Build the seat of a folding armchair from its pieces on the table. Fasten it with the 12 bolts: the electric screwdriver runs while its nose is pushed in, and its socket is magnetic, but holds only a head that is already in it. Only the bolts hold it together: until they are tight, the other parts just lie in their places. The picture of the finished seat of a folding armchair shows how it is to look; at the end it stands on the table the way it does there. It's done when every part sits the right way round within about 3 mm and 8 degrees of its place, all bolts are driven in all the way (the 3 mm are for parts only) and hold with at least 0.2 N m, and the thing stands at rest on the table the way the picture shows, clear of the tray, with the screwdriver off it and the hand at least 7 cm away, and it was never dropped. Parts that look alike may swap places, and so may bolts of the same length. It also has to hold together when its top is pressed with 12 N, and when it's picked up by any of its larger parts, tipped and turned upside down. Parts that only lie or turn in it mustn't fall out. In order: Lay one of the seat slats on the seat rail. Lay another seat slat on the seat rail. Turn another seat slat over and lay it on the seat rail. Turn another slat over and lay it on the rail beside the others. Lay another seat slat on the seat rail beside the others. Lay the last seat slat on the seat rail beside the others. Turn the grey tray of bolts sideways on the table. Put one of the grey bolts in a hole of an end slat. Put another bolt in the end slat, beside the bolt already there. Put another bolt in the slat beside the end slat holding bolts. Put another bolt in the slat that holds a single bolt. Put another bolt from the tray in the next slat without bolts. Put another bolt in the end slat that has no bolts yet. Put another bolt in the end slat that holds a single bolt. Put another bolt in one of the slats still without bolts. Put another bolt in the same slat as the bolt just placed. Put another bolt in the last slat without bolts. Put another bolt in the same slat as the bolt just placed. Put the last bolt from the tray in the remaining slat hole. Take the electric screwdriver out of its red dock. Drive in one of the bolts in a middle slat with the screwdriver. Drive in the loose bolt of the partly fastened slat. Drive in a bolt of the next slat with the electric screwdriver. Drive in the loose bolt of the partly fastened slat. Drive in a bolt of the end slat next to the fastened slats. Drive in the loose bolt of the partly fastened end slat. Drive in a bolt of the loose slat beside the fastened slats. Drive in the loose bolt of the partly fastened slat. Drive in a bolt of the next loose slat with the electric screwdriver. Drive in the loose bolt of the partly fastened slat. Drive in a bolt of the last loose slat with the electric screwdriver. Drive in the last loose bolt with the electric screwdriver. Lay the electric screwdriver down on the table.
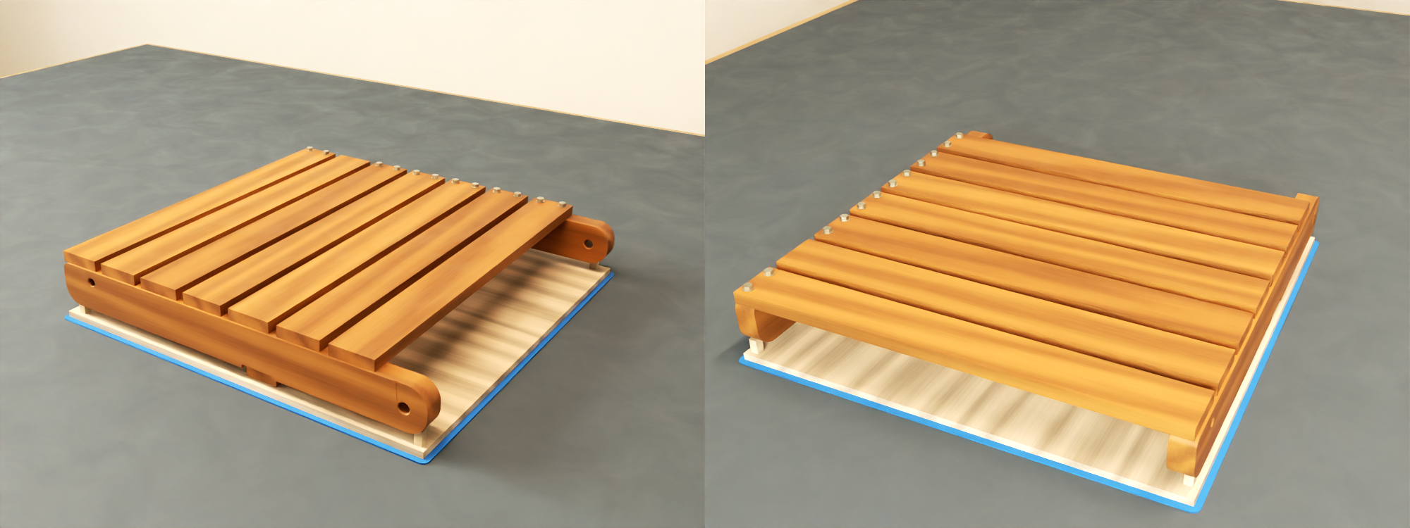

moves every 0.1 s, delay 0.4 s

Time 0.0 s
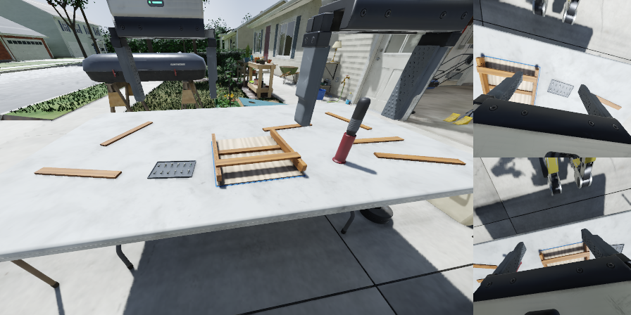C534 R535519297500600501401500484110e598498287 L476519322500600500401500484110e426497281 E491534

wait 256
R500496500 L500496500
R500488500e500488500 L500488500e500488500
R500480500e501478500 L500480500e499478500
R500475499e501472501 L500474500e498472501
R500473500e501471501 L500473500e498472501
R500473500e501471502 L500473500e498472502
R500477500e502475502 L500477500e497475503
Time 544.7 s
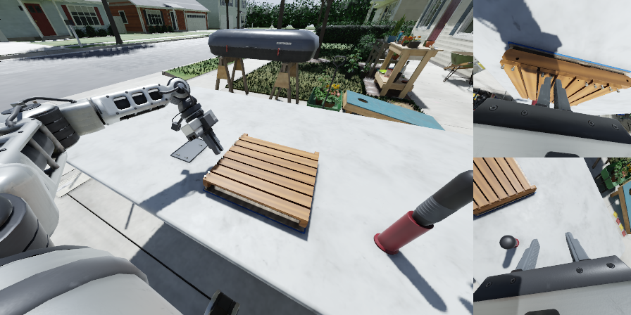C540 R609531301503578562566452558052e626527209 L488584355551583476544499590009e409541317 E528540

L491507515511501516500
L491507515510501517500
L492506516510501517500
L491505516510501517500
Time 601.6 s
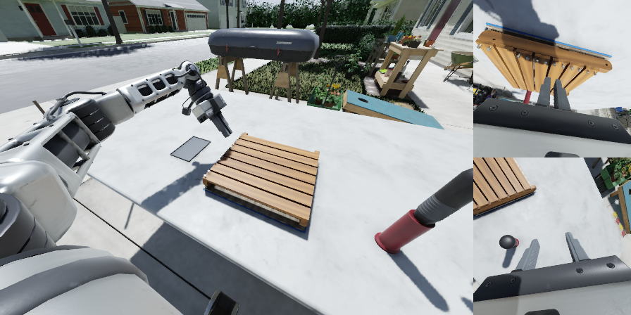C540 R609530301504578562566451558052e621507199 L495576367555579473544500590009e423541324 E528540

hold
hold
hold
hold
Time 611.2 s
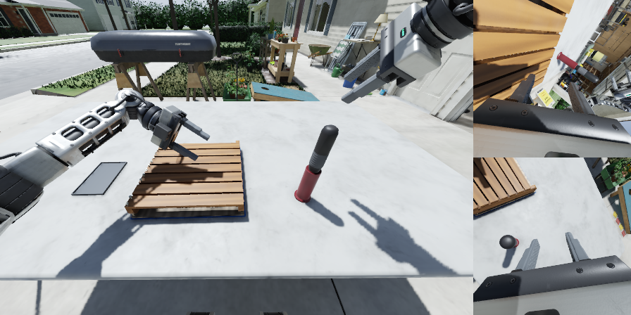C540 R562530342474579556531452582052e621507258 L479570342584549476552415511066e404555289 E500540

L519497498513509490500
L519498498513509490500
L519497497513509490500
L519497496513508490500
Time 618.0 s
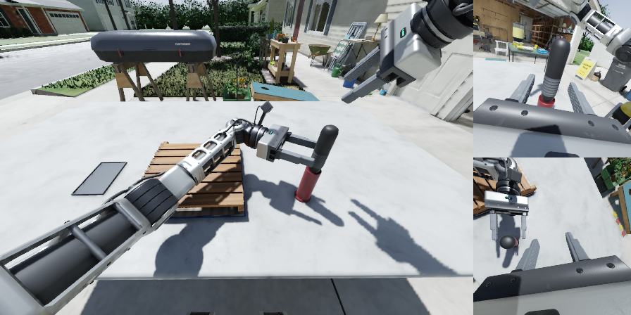C540 R562530342474579556531452582052e621507258 L551562325587500450450499413066e459570295 E500540

L499500501500500500460
L500500500500500500460
L500500500500500500460
L500500500500500500490
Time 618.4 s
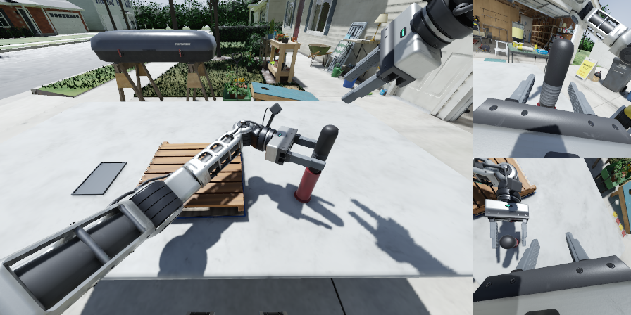C540 R562530342474579556531452582052e621507258 L555562323587500450450499413066e462570294 E500540

L500500500500500500490
L500500500500500500490
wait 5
L500495500
L500488500
L500479499
R500499499500500500460 L500475499
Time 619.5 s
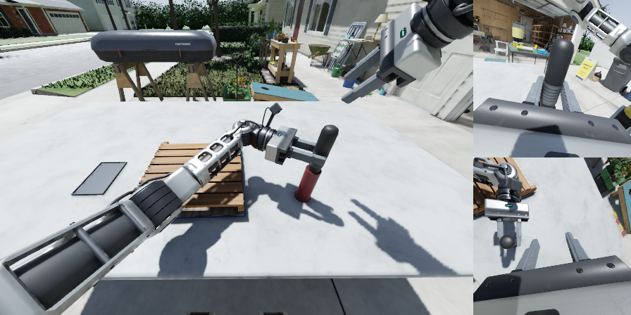C540 R562530342474579556531452582052e621507258 L555562323587500450450500413034e462570294 E500540

R499495492500501501460 L500470500
R498488482499501502460 L500465500
R499489467498502503488 L500462500
R501497455497503503500 L500461500
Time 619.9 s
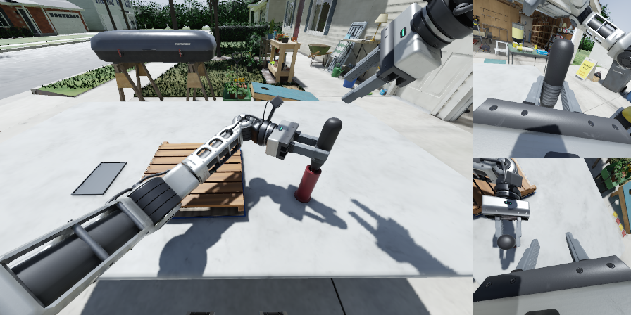C540 R562530342474579556531452582052e621507258 L555557323587500450450499413034e461569295 E500540

R502504448497503504500 L501461500
R501506446497503505500 L500462499
R488506456496503505500e507511481 L492470501500498499500
R469505471495504506500 L482481503500496500500
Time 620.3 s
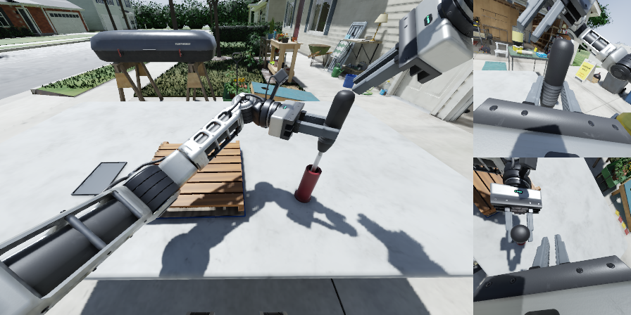C540 R562526332473579556534454582012e623508254 L555542323587500450450499413034e461564298 E500540

R455502492495504506500 L468493507500493500500
R452499510496504505500 L456501508500491500500
R451497520496503504500 L448506509500489500500
R450497522497502504500e468461533 L446506510500489500500
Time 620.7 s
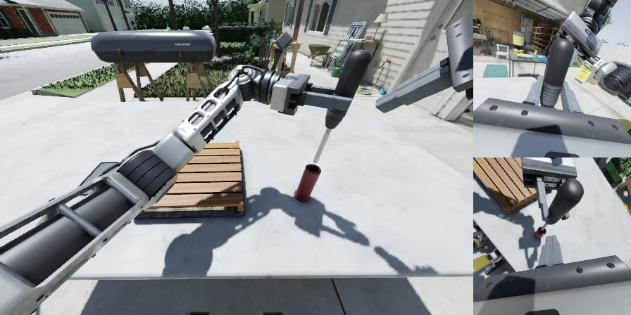C540 R559528313470579554542460582000e628515244 L553528323588500452452500412034e460556301 E500540

R451497522498502504500 L446506510500489500500
R451497523498503504500 L446507510500489500500
R450496524498503504500 L446507510500489500500
R451495524498503505500e458480528 L447506510500489500500
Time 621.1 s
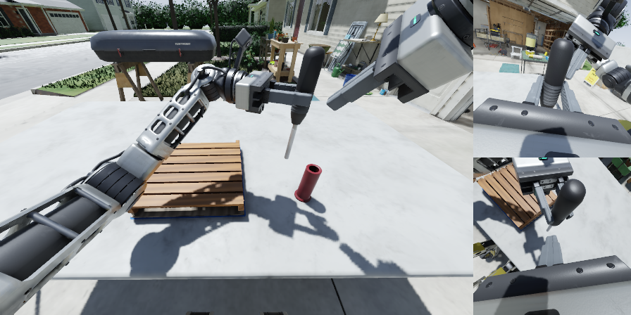C540 R539528317467580551549468581000e620502254 L534529327594501465465500406034e443563300 E500540

R451496523498503505500 L447506510500489500500
R451498522498503504500 L447506510500489500500
R451506522497503504500 L446507510500489500500
R453515521497503505500 L447507510500489500500
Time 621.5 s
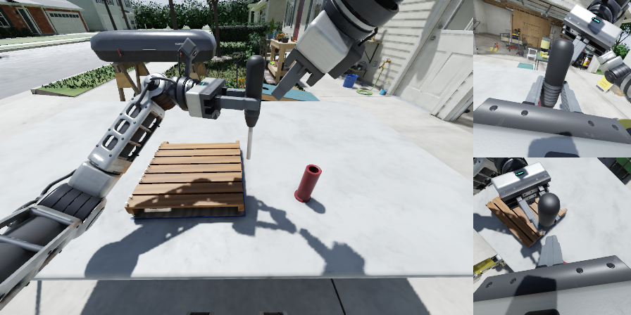C540 R517527326465580549553474580000e604489267 L511532331598501482482500402034e423570292 E500540

R460527517497503505500e465504520 L447507510500489500500
R469538512497503505500 L445506510500489500500
R477546508497503505500 L445505510500489500500
R482550507498503504500 L446505511500489501500
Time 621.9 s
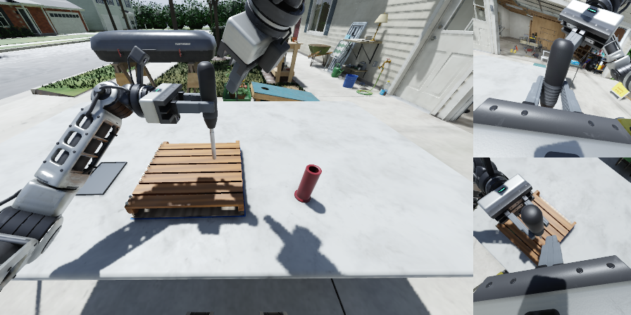C540 R496528336462580547559481579000e585485279 L488535335600501499499499400034e408572282 E500540

R484551505498503504500 L446506511500488501500
R485551504497503504500 L445506510500488500500
R485551504497503504500e478517514 L450508509500490500500
R485551504497503503500 L458511508500492500500
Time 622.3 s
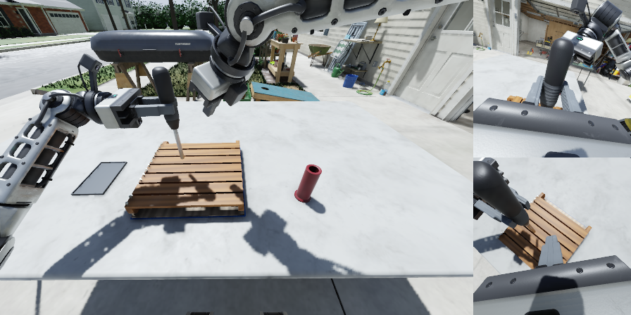C540 R484545340459580545563489577000e573488287 L464538340599502515515499401034e396572271 E500540

R487547502498502503500 L472515505500494500500
R490541502498502502500 L487518503
R495534501 L497514502500499500500
R498527501500501501500
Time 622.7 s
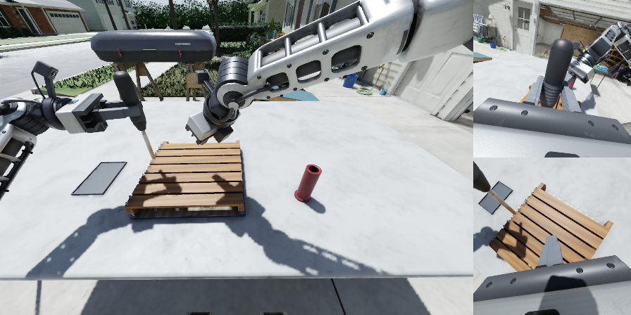C540 R477567342457579543567496574000e564495294 L442541344595503531531500405034e388570262 E500540

R500517500 L501501500
hold
R500501500
hold
